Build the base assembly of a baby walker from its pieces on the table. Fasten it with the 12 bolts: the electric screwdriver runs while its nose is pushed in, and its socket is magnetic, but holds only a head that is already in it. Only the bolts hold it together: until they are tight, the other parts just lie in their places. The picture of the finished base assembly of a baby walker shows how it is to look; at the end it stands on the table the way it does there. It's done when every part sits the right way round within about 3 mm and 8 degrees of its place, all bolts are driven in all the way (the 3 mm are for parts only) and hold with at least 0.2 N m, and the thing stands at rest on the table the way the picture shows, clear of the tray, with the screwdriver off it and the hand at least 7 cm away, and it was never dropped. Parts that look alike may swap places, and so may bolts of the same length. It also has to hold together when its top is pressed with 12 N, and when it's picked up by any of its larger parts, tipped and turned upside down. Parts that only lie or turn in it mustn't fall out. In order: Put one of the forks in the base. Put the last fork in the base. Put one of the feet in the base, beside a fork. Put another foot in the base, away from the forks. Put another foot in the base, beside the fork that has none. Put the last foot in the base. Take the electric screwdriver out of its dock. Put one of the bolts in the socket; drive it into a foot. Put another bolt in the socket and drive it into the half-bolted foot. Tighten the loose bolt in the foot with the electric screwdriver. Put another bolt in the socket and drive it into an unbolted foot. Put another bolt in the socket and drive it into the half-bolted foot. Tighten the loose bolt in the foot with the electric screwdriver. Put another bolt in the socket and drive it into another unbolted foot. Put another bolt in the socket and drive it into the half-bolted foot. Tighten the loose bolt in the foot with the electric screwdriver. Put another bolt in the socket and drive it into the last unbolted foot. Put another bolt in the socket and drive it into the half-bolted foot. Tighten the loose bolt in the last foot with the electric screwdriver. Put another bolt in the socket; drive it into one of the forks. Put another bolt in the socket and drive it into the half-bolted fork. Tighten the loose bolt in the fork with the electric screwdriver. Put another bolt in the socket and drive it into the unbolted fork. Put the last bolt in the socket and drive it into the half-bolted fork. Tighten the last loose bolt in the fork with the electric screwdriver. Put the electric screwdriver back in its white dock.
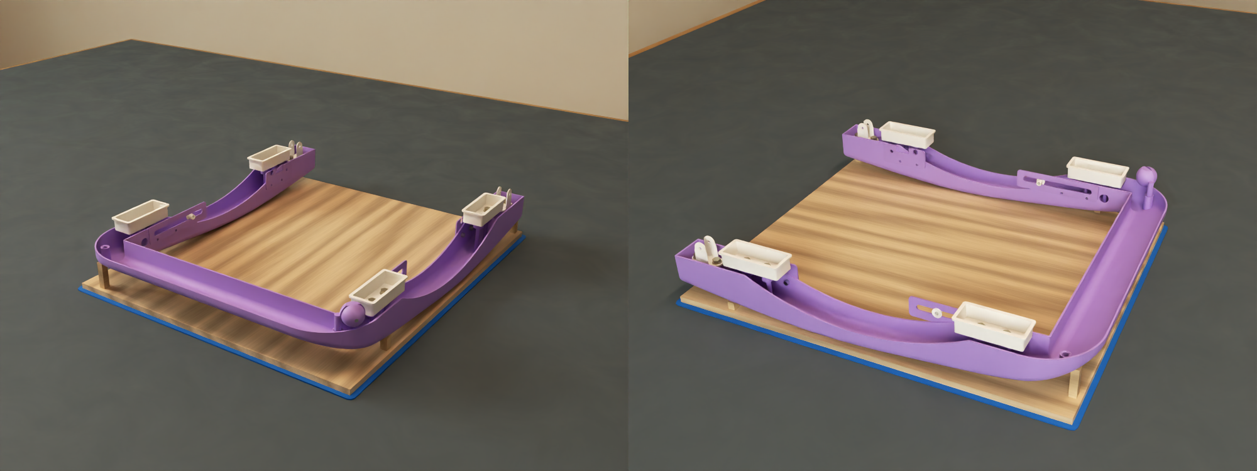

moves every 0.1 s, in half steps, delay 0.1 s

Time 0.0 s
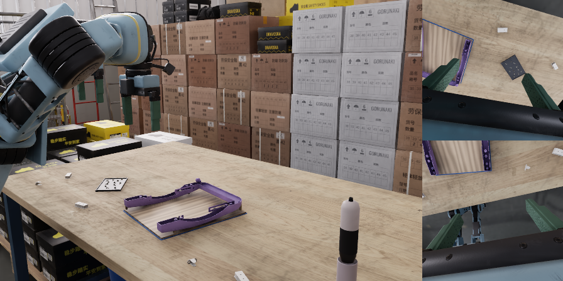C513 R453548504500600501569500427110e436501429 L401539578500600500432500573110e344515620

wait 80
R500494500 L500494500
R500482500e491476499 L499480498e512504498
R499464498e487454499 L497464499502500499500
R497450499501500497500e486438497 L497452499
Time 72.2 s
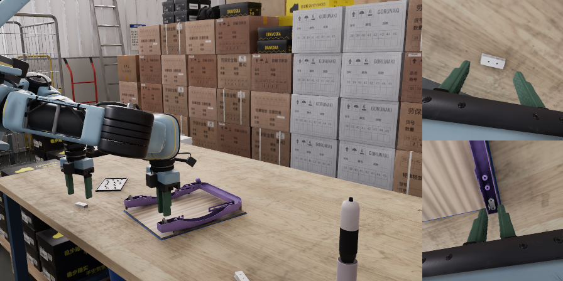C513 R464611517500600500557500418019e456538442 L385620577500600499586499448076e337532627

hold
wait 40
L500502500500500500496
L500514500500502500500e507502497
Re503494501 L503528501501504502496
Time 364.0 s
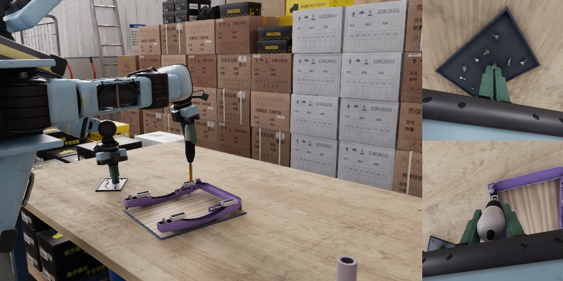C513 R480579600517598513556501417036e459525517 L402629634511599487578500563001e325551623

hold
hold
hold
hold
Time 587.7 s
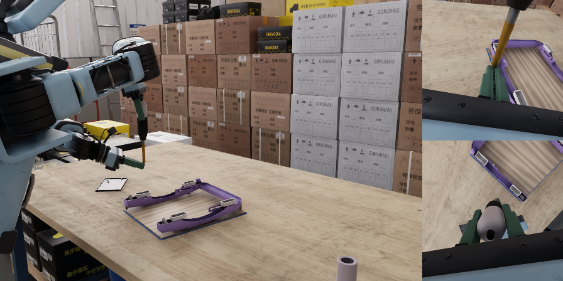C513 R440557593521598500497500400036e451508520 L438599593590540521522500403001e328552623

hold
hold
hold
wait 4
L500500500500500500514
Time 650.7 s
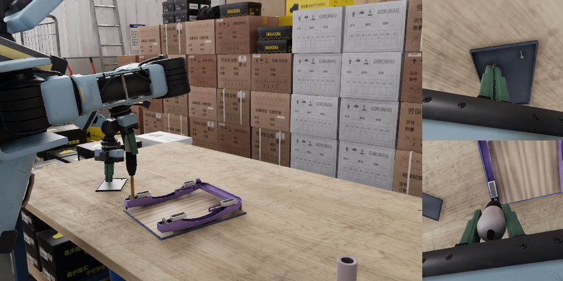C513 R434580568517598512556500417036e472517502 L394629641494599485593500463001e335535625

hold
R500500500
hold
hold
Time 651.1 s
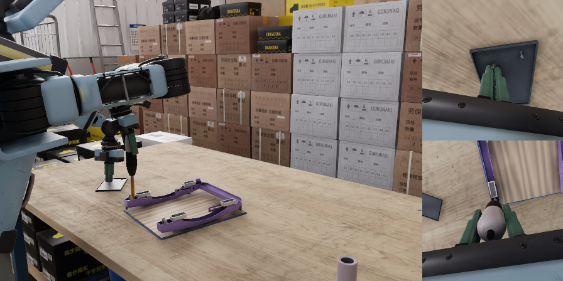C513 R434580568517598512556500417036e472517502 L394629641494599485593500463001e335535625

hold
hold
hold
hold
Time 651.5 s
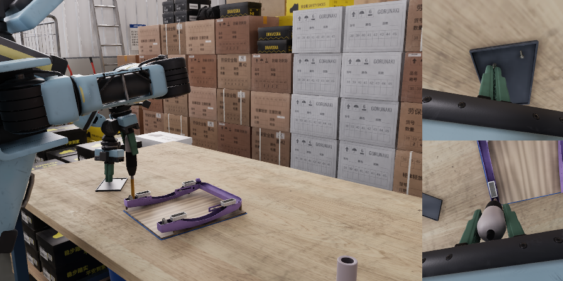C513 R434580568517598512556500417036e472517502 L394629641494599485593500463001e335535625

hold
L499500498
L502482495501502497500
R501504502 L506460493503504492500
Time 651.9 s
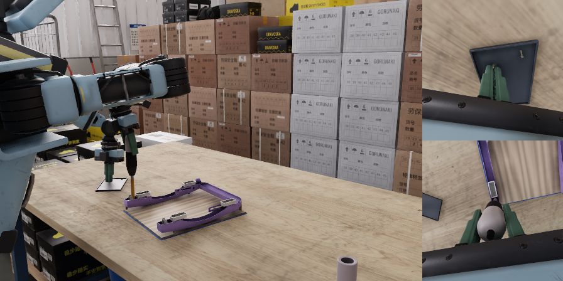C513 R434580568517598512556500417036e472517502 L394627640495599485592499462001e334534626

R500506500 L518460485507508485500
R498510501 L529476474510514477500e472476506
R498510501e499500503 L535486469513518472500
R500508500 L535486467512518470500
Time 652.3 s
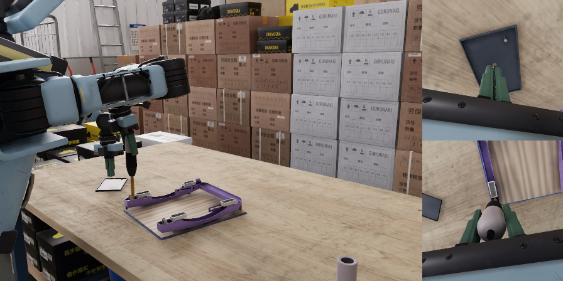C513 R434581568517598511556500417036e472517502 L399621636509599493587489453001e328529627

R500508500 L536484465512518470500
L534484466514518469500
R500508500 L535484467515518471500
L534486466515518471500
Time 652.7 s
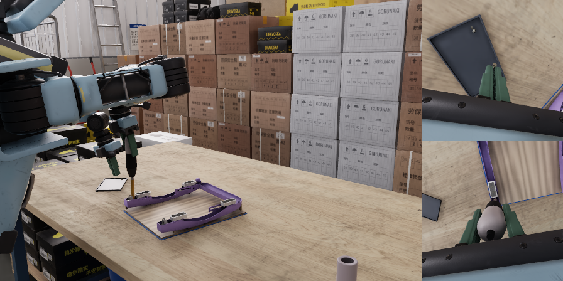C513 R434582568517598512556500417036e472517502 L407617628531595501576476440001e322527627

L534486466515516471500
L534484466515516471500e489502500
L534482466517516472500
L536482465520516473500
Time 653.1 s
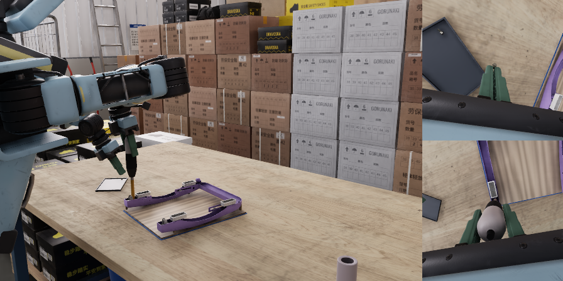C513 R434582568517598512556500417036e472517502 L413614622548587506564470429001e320528627

R500508500 L534484466520514473500
L535482467521514471500
L534482466522514472500
L534482466522512474500
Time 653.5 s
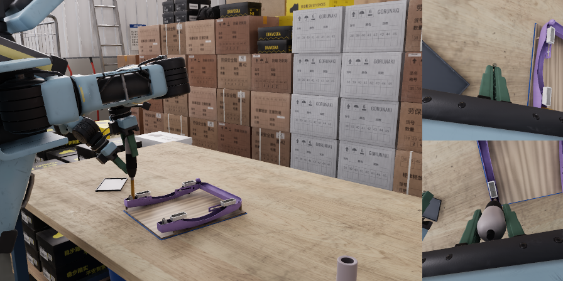C513 R434582568517598512556500417036e472517502 L422610613567573513547471417001e318536627

R500508500 L534482466524512474500
L534482466526510473500
L533480464526510473500
L532480466524510474500
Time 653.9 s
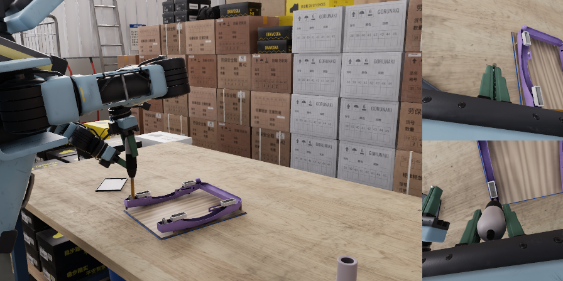C513 R434582568517598512556500417036e472517502 L429606605581556519535480409001e319547625

R500508500 L531480464524508474500
L529482465526508473500
R500508500 L529482465527508475500
L526482468523508476500
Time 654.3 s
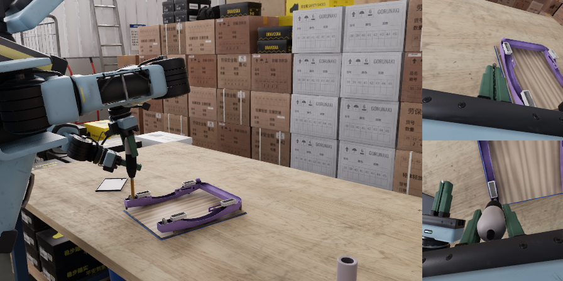C513 R434582568517598512557500418036e472517502 L436602598591535522527492404001e323556621

L520486475519506482500
L516490481514506486500
L509494490
hold
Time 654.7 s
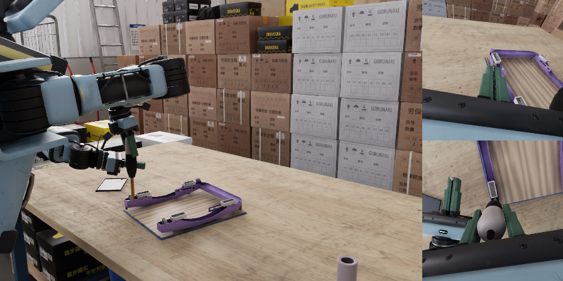C513 R434582568517598512556500417036e472517502 L439599594595523522522500403001e325561619

R500502500 L502500499500500500500
R500496500
R500496500
hold
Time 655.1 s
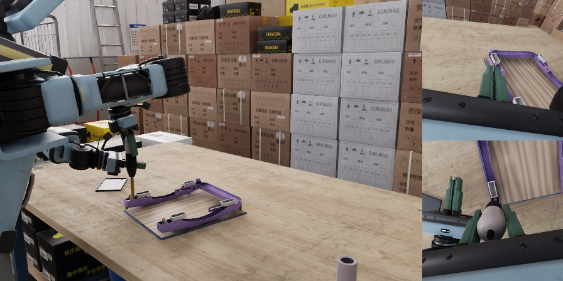C513 R434581568517598512556500417036e472517502 L440599594595523522522500403001e325561619

hold
hold
hold
hold
hold
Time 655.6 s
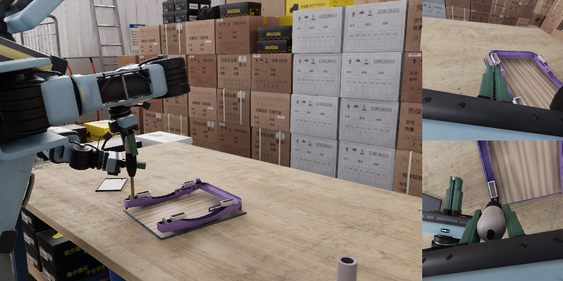C513 R434581568517598512556500417036e472517502 L440599594595523522522500403001e325561619

hold
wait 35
R500496500
R500486500
R501464502500498500500
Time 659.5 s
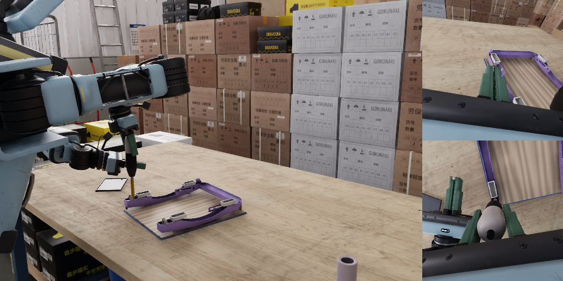C513 R434581568517598512556500417036e472517502 L440599594595523522523500403001e325561619

R500440506500496500500
R504430526500482500500 L498500501
R511428556500462500500 Le503494503
R519430576500450500500
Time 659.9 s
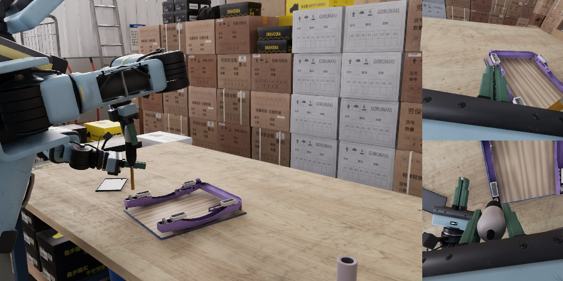C513 R434569572516598513564500424036e470511503 L439599594595523522523500403001e325561619

R523430583502448499500e472476528
R524434579502450499500
R518442570502452499500
R514464553502464499500
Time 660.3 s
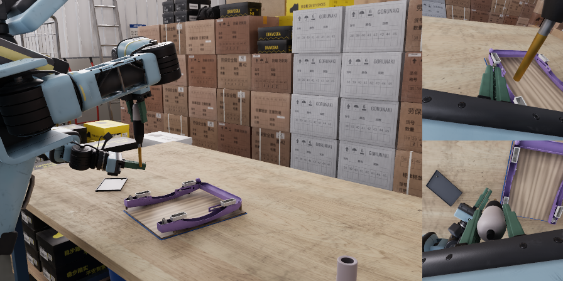C513 R439555590509598518588500453036e463507510 L439599594595523522523500403001e325561620

R507496529502478499500
R502512512500490500500
R501506504
hold
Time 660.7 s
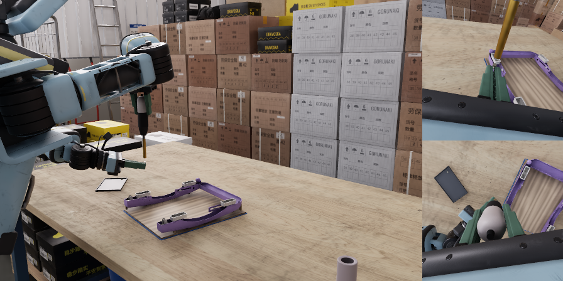C513 R440553596506598520594501466036e461509512 L439599594595523522523500403001e325561620

hold
hold
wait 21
R500500500
R500504500
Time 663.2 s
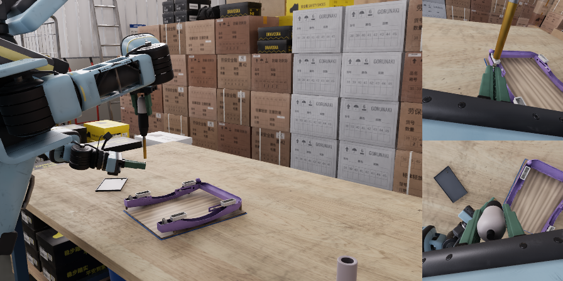C513 R440553596507598520594500466036e461509512 L439599594595523522523500403001e325561620

R500508500
R500508500
R500506500 L500498500
R500504500
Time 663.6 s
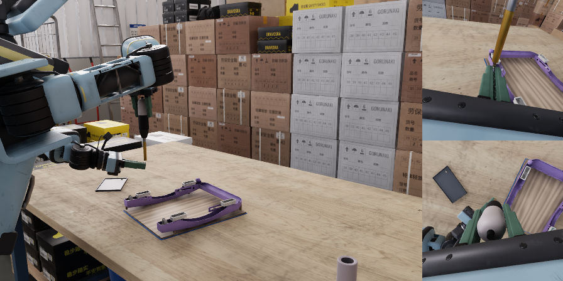C513 R440555596507598520594500466036e461510512 L439599594595523522522500403001e325561620

R499504498
R499502498
R499502498
R497502499e499494498
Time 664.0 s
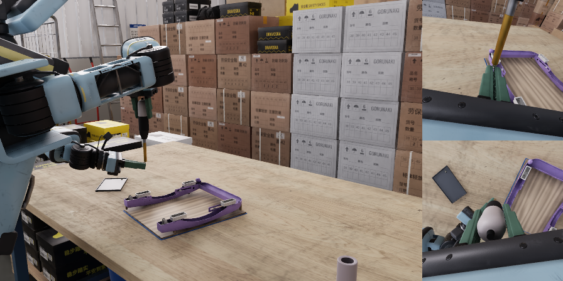C513 R440556596507598520594501466036e462510512 L439599594595524522523500403001e325561620

R496502500
R494500500
R496502500
R495500498 L499496498501500497500
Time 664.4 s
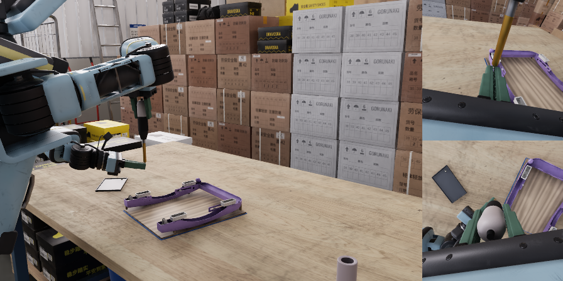C513 R439556596507598520594500466036e461509512 L439599594595524522523500403001e325561620

L499498498501500502500
L500498500498500511500
R500500500 L498498501496500519500
R503500501 L497500499495500521500
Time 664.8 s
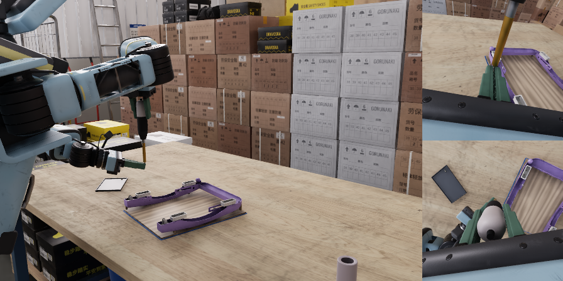C513 R439556595508598520594499466036e461509512 L439599594593531522523500403001e327557621

L497500499496500519500
hold
hold
hold
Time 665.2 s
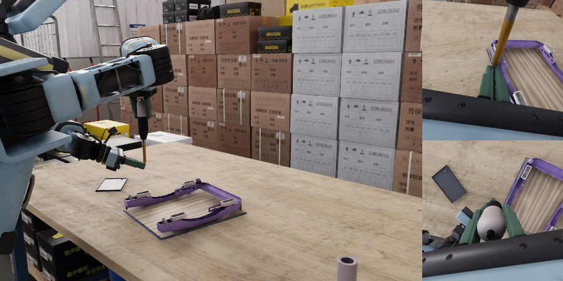C513 R440557596507598519594500466036e461510512 L439600594590539521523500403001e328554622

hold
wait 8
R502498499502522499500
R503498497500554500500
R503498497500576500500
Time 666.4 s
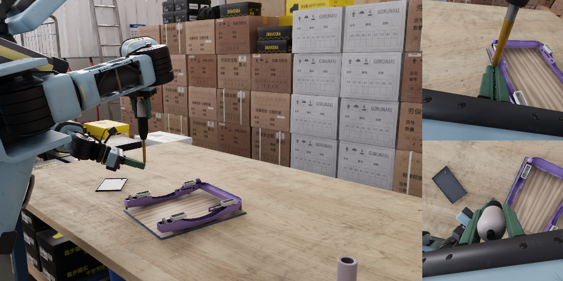C513 R440556595508598519592500460036e461509512 L439600594590539521523500403001e328554622

R503498497500582500500e476486516
R503498497500584500500
R502496495500584500500
R502502495500582500500 L497506499
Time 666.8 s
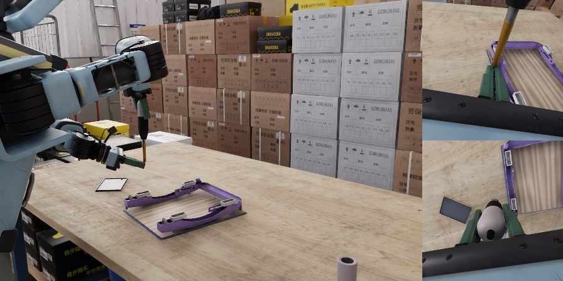C513 R441556595518598510547500412036e455507517 L439599594590539521523500403001e328553622

R500496496502582499500e473492519
R500496496502562499500
R499498498501528497500
hold
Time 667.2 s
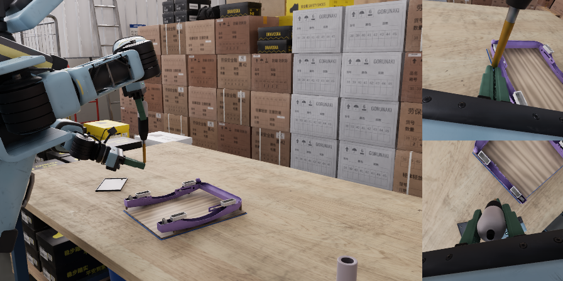C513 R441557594520598500498500400036e451507520 L438599594590539521523500403001e328553622

hold
hold
hold
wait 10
R502498499 L500500500499500503514
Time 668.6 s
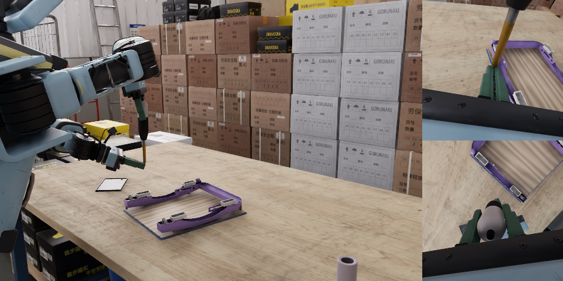C513 R441557594520598499497500400036e451507520 L439599594590539521523500403001e328553622

L500500500499500503506
L499500498500500500500
hold
hold
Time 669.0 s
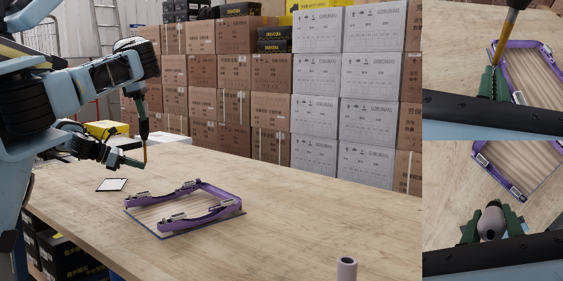C513 R441557594521598500497500400036e451507520 L439600593589540521523500403004e328553622

hold
R499494498
R499490498
R499486498
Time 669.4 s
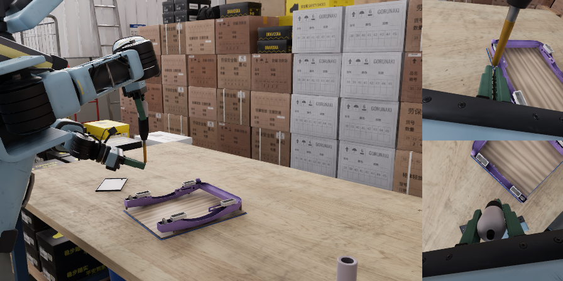C513 R441556593521598500497500400036e451507519 L439599593589540521523500403004e328553622

R501482497
R502478493
R503478486
R502484484 L500500500
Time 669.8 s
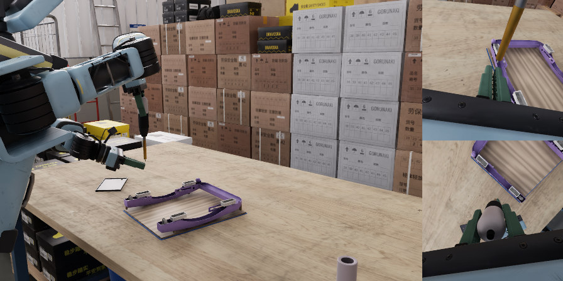C513 R442552592521598500498500400036e452505518 L439599593589540521523500403004e328553622

hold
R499496498
hold
hold
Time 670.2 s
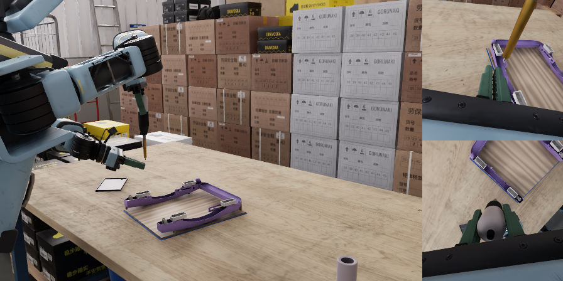C513 R442552591521598500497500400036e453504517 L439600594589540521523500403004e328553622

hold
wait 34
R502500493500498500500 L495500504498500501508
R511506472500494500500 L481500512491494505500
R519512450501488502500 L467502526482488513500
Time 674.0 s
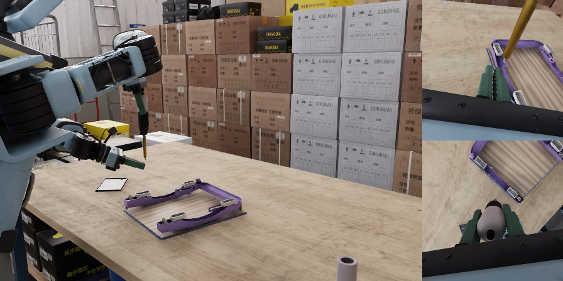C513 R442552590521598500499500400036e456504515 L438600594589541521523499403011e327552623

R527516430501482502500e566498436 L463514544470480522500
R531518418498478501500 L465524559462474530500e482456515
R530518411498478501500e565502419 L466528562459472533500
R530526409498478501500 L461538560457470534500
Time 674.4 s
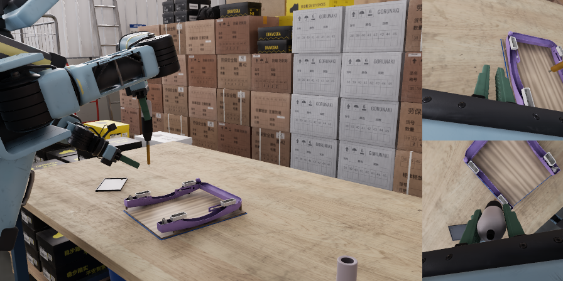C513 R448555577521598504511501401036e467504504 L431602603579557523538484409012e323545624

R528510412502478499500 L467520566460468530500
R527530408498478501500 L460538563462466536500
R530522411498478501500e541510411 L464528567466464534500
R530520411498478501500 L462526568469460536500
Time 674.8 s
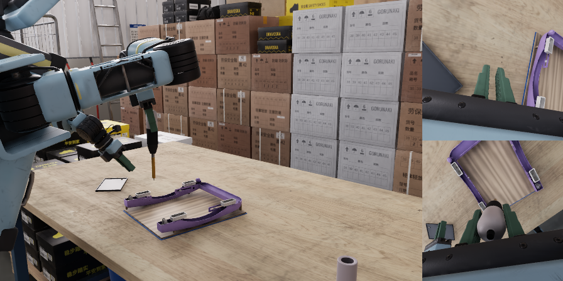C513 R455561555520598507529501404036e482508480 L422610618554582517566471431012e322535627

R528518410498478501500 L461526566471458537500
R528514412500478500500 L465518565473458536500
R530520411500478500500e516516397 L459526561476458537500
R530520416499478498500 L459526561479458536500e536504495
